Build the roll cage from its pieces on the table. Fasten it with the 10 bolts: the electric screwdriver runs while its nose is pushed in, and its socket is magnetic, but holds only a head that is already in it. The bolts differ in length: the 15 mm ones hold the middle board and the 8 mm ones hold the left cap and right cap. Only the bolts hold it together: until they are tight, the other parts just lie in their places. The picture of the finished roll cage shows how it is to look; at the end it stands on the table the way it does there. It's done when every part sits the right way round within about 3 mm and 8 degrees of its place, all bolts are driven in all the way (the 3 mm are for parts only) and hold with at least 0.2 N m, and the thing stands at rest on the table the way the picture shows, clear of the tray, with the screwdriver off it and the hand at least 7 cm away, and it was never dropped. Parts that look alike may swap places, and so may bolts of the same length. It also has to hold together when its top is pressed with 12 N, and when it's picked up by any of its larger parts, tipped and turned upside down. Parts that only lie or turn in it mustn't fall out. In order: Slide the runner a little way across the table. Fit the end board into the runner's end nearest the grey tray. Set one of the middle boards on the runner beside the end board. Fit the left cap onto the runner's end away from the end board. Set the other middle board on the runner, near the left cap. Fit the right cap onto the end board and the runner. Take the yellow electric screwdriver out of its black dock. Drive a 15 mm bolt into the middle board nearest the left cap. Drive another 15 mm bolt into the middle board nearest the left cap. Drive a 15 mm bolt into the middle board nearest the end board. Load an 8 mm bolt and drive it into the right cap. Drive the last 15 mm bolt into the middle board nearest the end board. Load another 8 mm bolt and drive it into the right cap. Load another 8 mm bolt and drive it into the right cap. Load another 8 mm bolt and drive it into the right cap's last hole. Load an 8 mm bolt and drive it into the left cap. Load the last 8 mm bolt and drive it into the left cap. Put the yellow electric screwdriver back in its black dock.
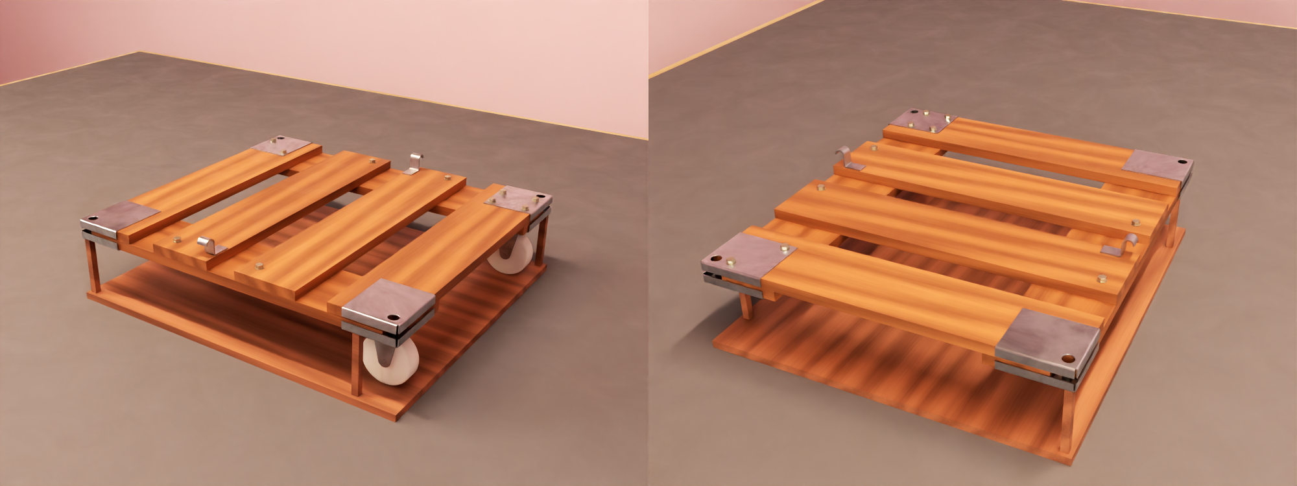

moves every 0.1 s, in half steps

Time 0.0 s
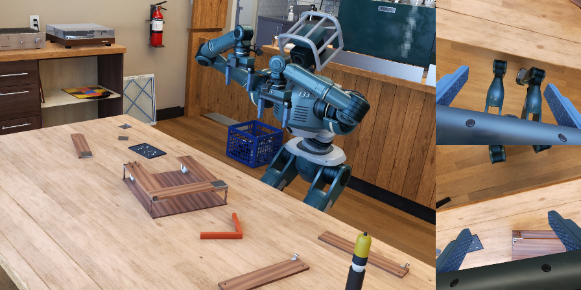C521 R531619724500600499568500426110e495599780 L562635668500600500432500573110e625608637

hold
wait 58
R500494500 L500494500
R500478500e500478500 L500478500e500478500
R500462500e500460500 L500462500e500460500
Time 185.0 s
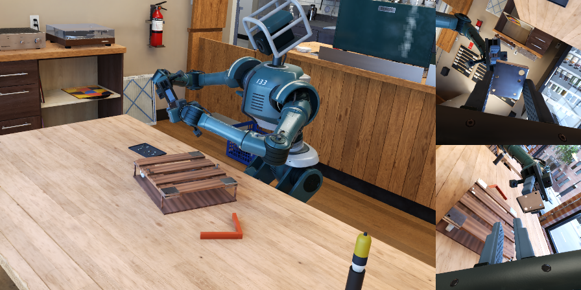C521 R467638715536528411464417459016e483641827 L470635684464521591411523459044e559637604

R473514566564500525500 L458532477431516536500
R473514566566500527500 L460532476433522534500
R472514568567500529500 L462530476436526531500
R471512571567500529500 L460530476436532529500
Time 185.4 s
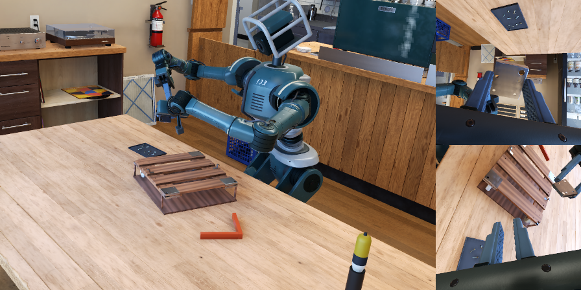C521 R461641730525572436478440423016e480629828 L461641679469554578405482475044e548628607

R471512573566500527500 L459530472433536528500
R472510570564500525500e480456475 L456532471434542525500
R474506568562498526500 L456530469435546521500
R477502563559498525500 L461528472440550515500
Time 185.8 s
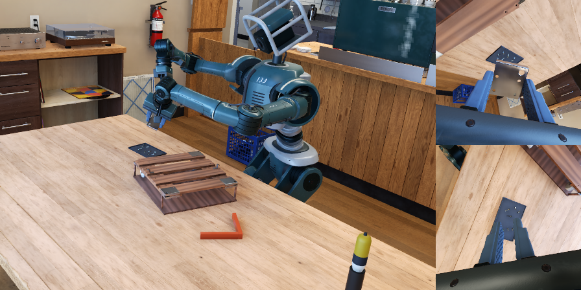C521 R456642745509596475485476404016e476620823 L452648673479581554409464519044e535619616

R481502556552498520500e485466475 L463528471443550512500
R486500539538498516500e494464485 L463524471444554508500e441466569
R491500526526500511500e500466494 L461524472445558503500
R496502514514500504500 L461528472447560497500e439482592
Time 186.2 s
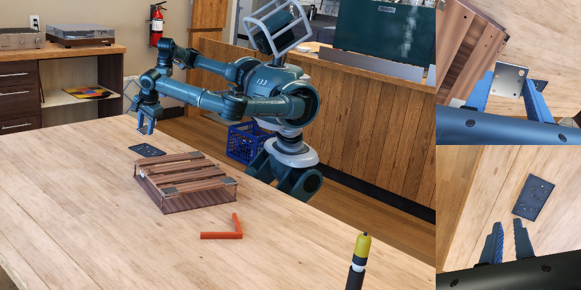C521 R453642752499600500486500401016e475613820 L444654667491597524428477565044e522613630

Re499494498 L463526471453556495500
R502498499 L473532479463546494500
L483548484474532495500
L489546491484518496500
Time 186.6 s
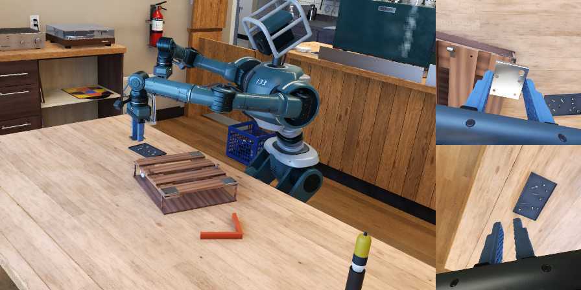C521 R453642752499600500487500401016e475612820 L439661662499600501450499587044e513611646

L496546495
L498534499500502500500
R500502500 L498524499
L498512501500500500500
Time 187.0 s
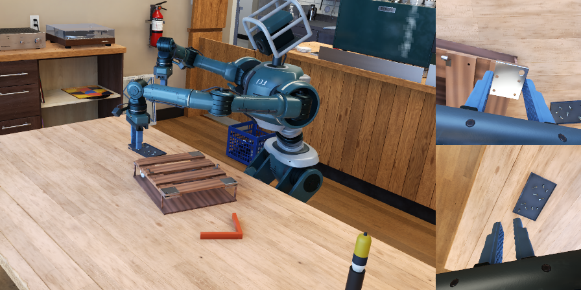C521 R453642752499600500487500401016e474612820 L439667662500600500452500588044e512615648

hold
hold
hold
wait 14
L502502501
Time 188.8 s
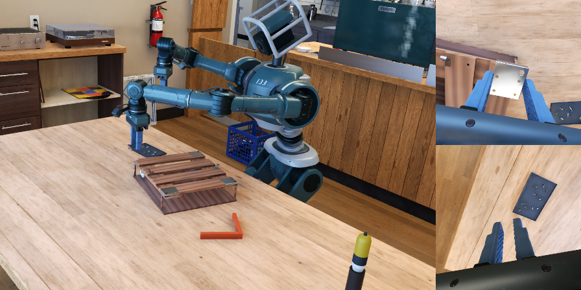C521 R453642752499600500487500401016e475612820 L439668662500600500452500587044e512615648

L505510503
L508522506
L513536509
L515544510
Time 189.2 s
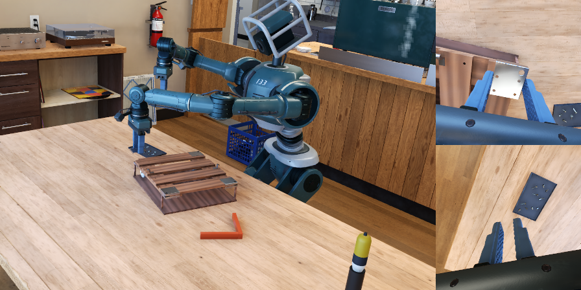C521 R453642752499600500487500401016e475612820 L441673664500600500452500587044e513617645

L517548510
L513542511502498499500
L509532508
L504520505
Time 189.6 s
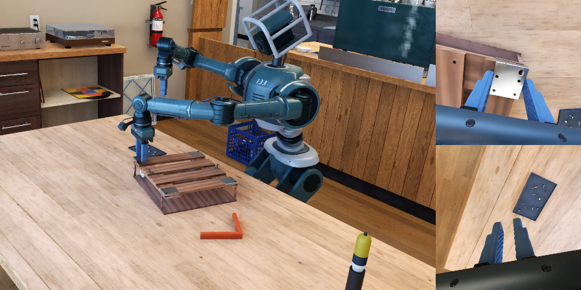C521 R453642752499600500487500401016e475612820 L443681665500600501451499587044e515621642

L502510501
L502506499
L502504499
L504502499
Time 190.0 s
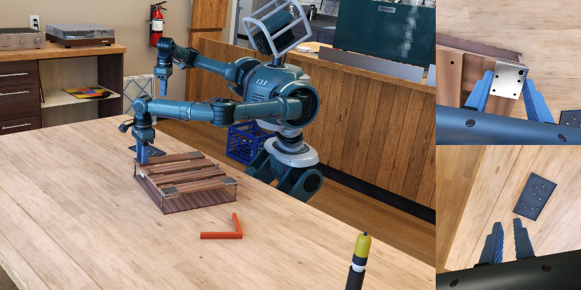C521 R453642752499600500487500401016e475612820 L444682666500600501451499587044e515622642

hold
hold
hold
L500500500
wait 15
L501500498
hold
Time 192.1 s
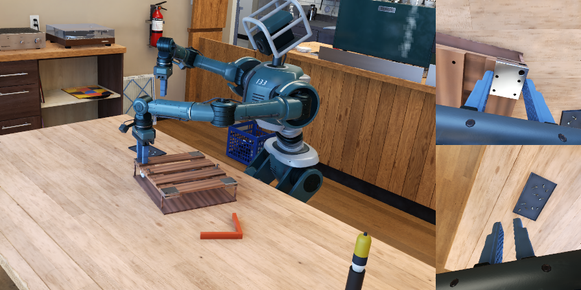C521 R453642752499600500487500401016e475612820 L444683665500600501451499587044e515622641

hold
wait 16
L500500500500500500515
L500500500500500500508
hold
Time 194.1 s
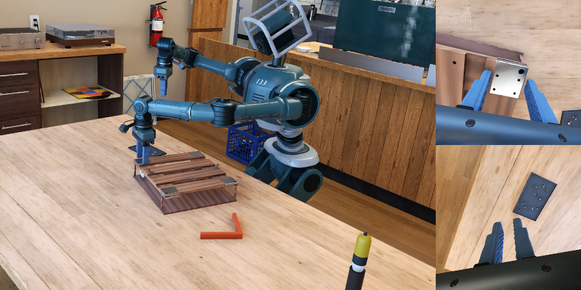C521 R453642752499600500487500401016e475612820 L444682665500600501451499587052e515622641

hold
L500498500
L500492500
L500482500
L502468499
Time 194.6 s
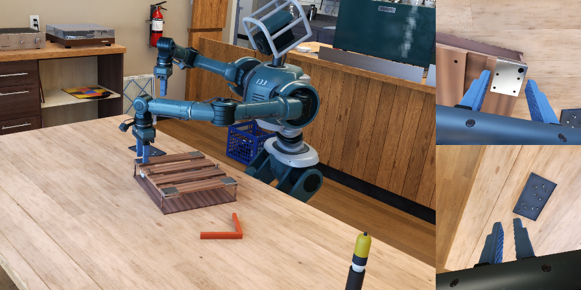C521 R453642752499600500487500401016e475612820 L444681665500600501451499587052e515621641

L502456499
L501450502
L501450504
L501460502
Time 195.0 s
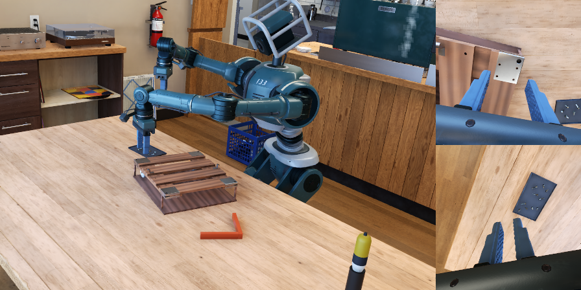C521 R453642752499600500487500401016e475612820 L444671665500600501451499587052e515617641

L500474500
hold
L498496501
hold
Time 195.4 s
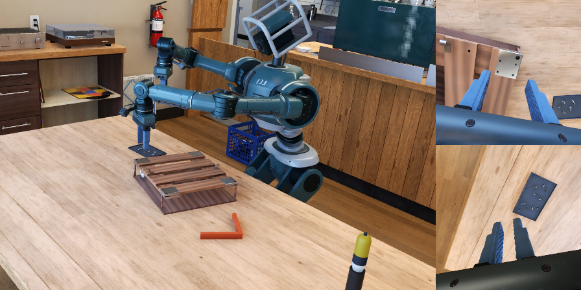C521 R453642752499600500487500401016e475612820 L444668665500600501451499587052e515615641

hold
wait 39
B500504504
B499511511
L501500498 B498519520
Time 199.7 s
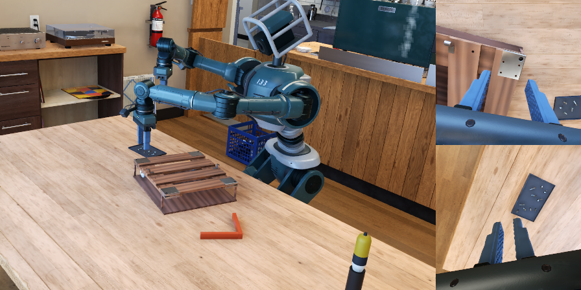C521 R453642750499600500488500401016e474612817 L446668662500600500450500586052e517615639

B497525527
B497530531
B497532533
B496532533
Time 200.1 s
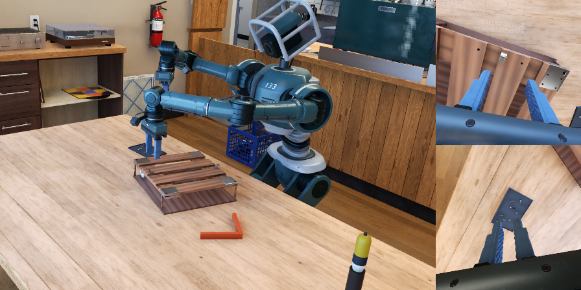C521 R458642728499600500497500400016e473612798 L458667641500600501442500582052e531615624

B496529531
B497525526
B499518519
B500509509
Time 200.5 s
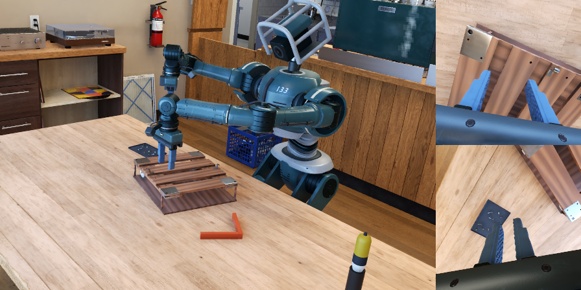C521 R464642711499600500504500400016e474612780 L471667624500600501437499577052e545615611

B500504505
B502507508
B504515516
B506524524
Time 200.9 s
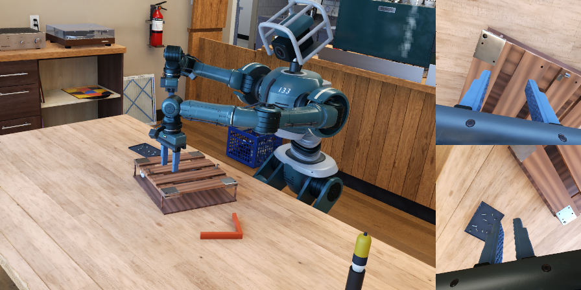C521 R465642704499600500507500400016e473612774 L475667617500600500434500575052e549615607

B507530530
B508533534
B508533534
B507530531
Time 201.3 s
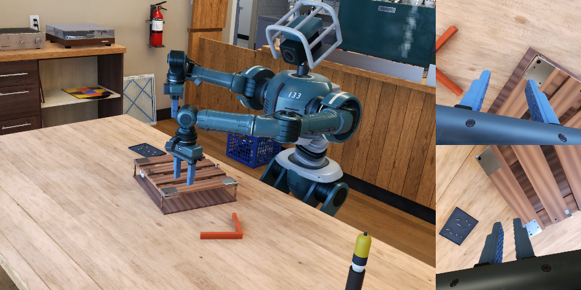C521 R471642682499600500515500401016e473612750 L487667596500600501428499570052e564615591

B506526527
B504520521
B502512512
hold
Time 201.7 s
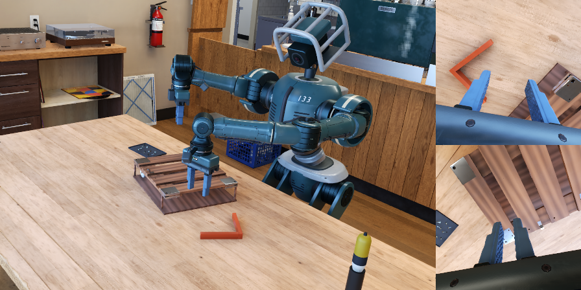C521 R477642663499600500523500403016e474612734 L500668579500600501423499564052e575615581

hold
hold
hold
hold
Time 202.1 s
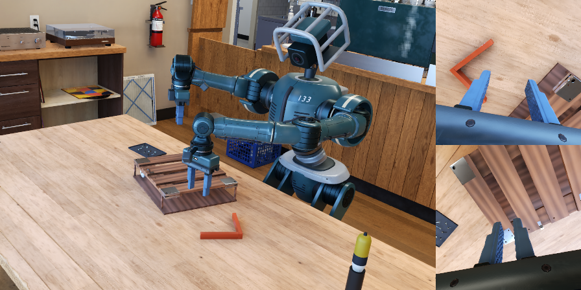C521 R477642664499600500523500403016e474612734 L500667579500600501423499564052e575615581

hold
hold
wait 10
L505498496500498500518
L514496490500494500500
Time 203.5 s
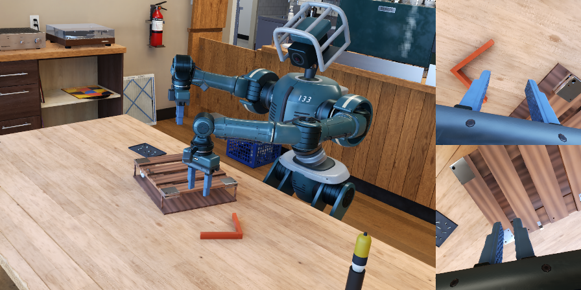C521 R477642664499600500523500403016e474612734 L500667579500600501423499564052e575615581

L531492477500488500500
L550490463500480500500
L567486451500474500500
L578484444500470500500
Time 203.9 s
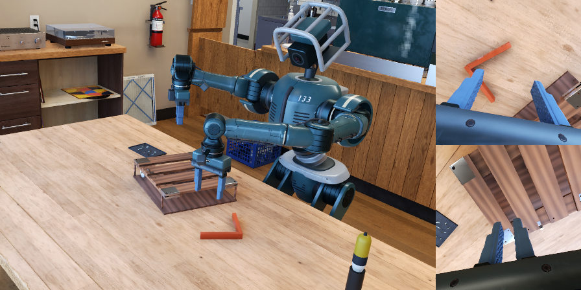C521 R477642664499600500523500403016e474612734 L510665572500600500415499553070e585614573

L580482439500468500500
L578482438502466499500
L580482437501466498500
L582482439499466498500
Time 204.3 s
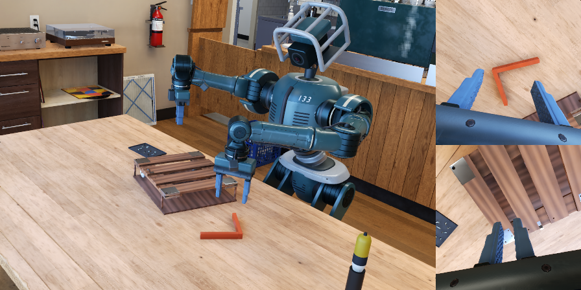C521 R477642664499600500523500403016e474612734 L524662560499600501406499534070e601612565

L582480439499466498500
L582478439500466500500
L580478439500468500500
L581480435500466500500
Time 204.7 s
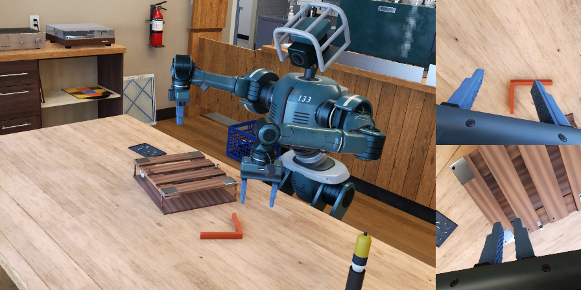C521 R477642664499600500523500403016e474612734 L544657546499600500400499507070e617611561

L583482432499466498500
L583484434499466498500
L582484439500468500500
L582482439500466500500e551492502
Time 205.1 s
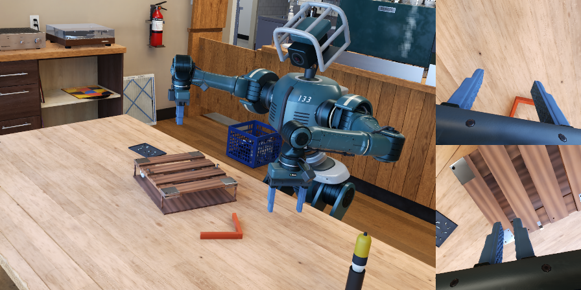C521 R477642664499600500523500403016e474612734 L561653532499600500402500482070e630611561

L580482439500466500500
L580482439499466498500
L580480439499466498500
L578478440500468500500
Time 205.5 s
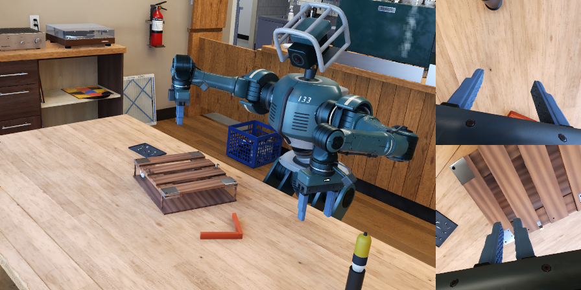C521 R477642664499600500523500403016e474613734 L578649519500600500409500458070e638610561

L580480437500466500500
L582482437499466498500
L576484440499468498500
L569484445500472500500
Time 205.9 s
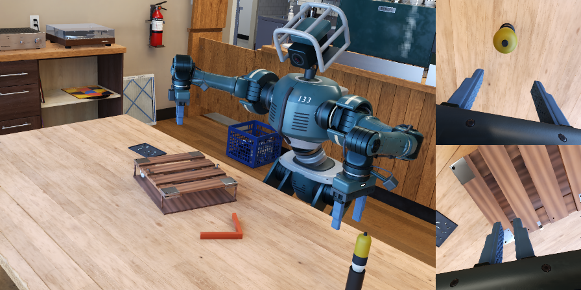C521 R477642664499600500523500403016e474612734 L595645506500600500422500437070e641609562

L554486457498478501500
L537490471498484499500
L520496484499490498500
hold
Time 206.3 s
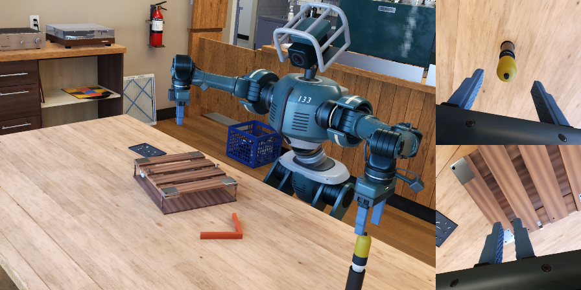C521 R477642664499600500523500403016e474612734 L603643499500600500431500428070e640608562

hold
hold
hold
L500500500
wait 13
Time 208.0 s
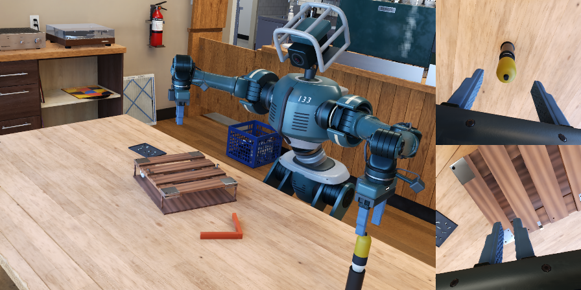C521 R477642664499600500523500403016e474612734 L604643499500600500431500428070e640608562

L500506500
L498514501
L501530502
L501546504501500502500
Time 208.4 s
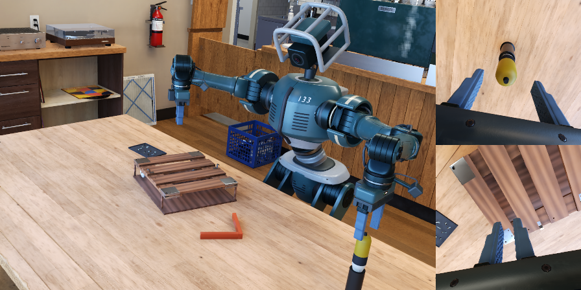C521 R477642664499600500523500403016e474612734 L604648499500600500431500428070e641609562

L501560504
L499566504e521520502
L499564504
L499554502499500502500
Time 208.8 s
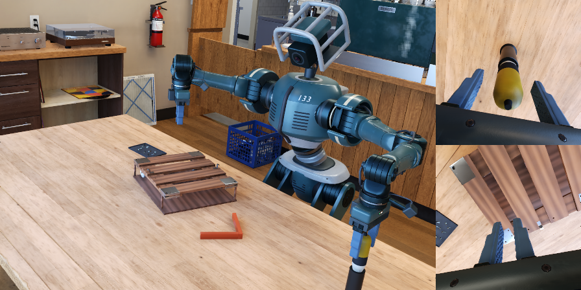C521 R477642664499600500523500403016e474612734 L603661500500600500431500428070e645613562

L499542502
L499530502
L500520500
L500512500
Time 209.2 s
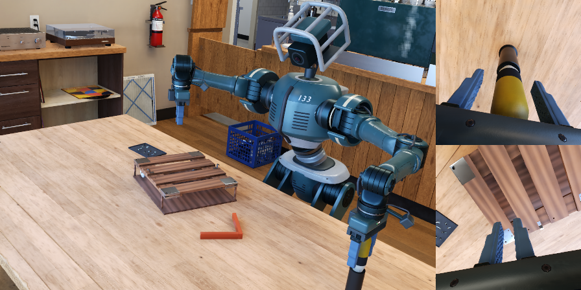C521 R477642664499600500523500403016e474612734 L603667500499600500431499428070e647616562

L500506500
hold
hold
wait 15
L500500500500500500460
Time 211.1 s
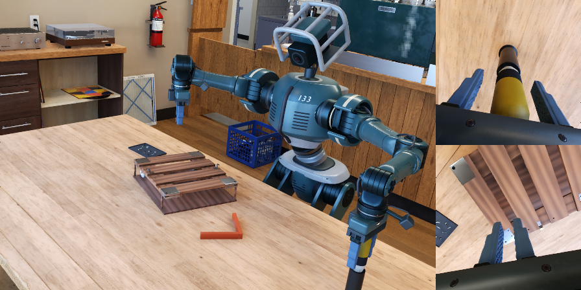C521 R477642664499600500523500403016e474612734 L603667500499600500431499428070e647616562

L500500500500500500460
L500500500500500500460
L500500500500500500460
L500500500500500500460
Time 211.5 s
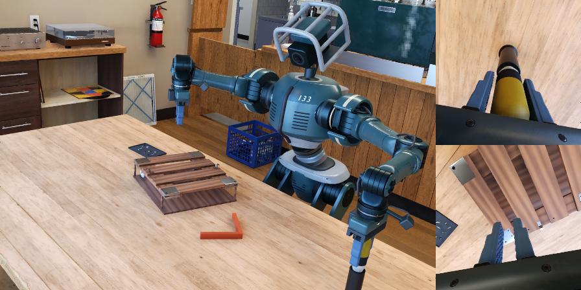C521 R477642664499600500523500403016e474612734 L603667500499600500431499428037e647616562

L500500500500500500463
hold
L500496500
L502490499
L502476499
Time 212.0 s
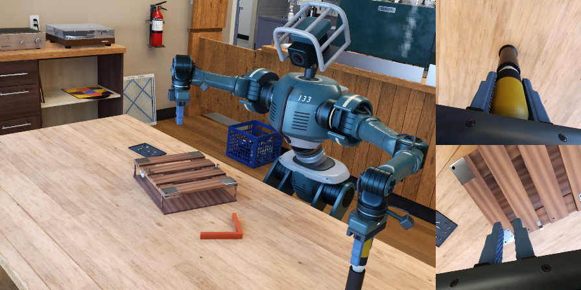C521 R477642663499600500523500403016e474612734 L603667500499600500431499428035e647616562

L500460500
L498444501
L499432498
L500428500
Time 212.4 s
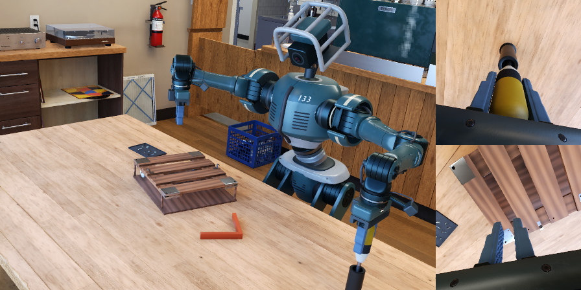C521 R477642664499600500523500403016e474612734 L603658500499600500431499428035e645613562

L501430502
L501430502
L498430501
L492440507
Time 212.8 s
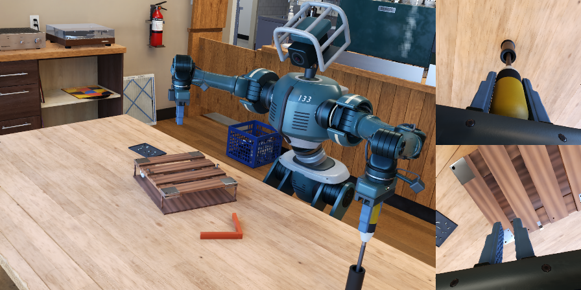C521 R477642664499600500523500403016e474612734 L603642500498600500431499428035e642607562

L487458514500502500500
L476476534500504500500
L465490552500506500500
L451498568500508500500e524502505
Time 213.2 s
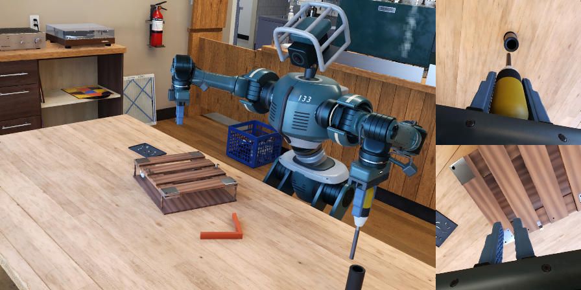C521 R477642663499600500523500403016e474612734 L600636505499600500429499429035e644606563

L444500579502510499500
L440500586502510499500
L442500588500510500500
L444500587500510500500
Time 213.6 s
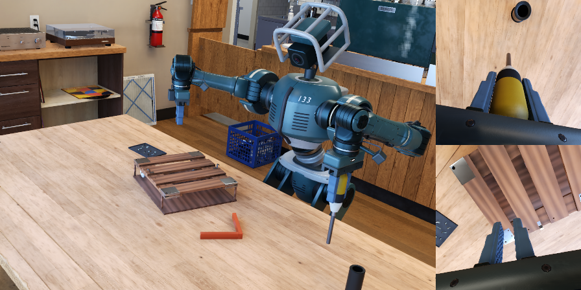C521 R477642664499600500523500403016e474612734 L587637524499600499424499435035e646607563

L443496583502510501500
L440496582502510501500
L441500584500510500500
L441500584500510500500e474488495
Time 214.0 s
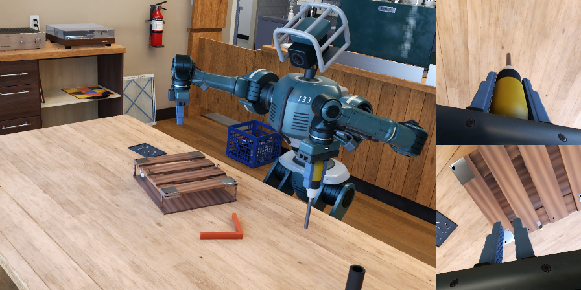C521 R477642664499600500523500403016e474612734 L575637541499600500419499441035e643606563

L441498584502510499500
L441498586502510499500
L441500586500510500500
L440498586501510502500
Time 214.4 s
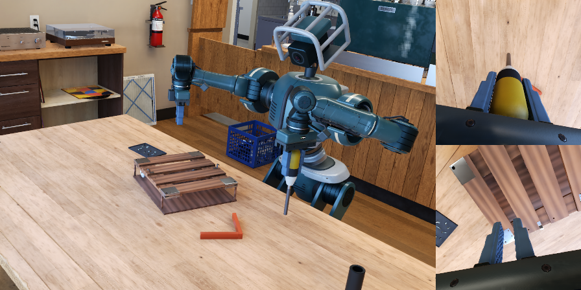C521 R477642664499600500523500403016e474612735 L564637557500600500416500446035e635604562

L441498586501510502500e445482503
L441498586500510500500
L443498585500510500500
L445496583500510500500
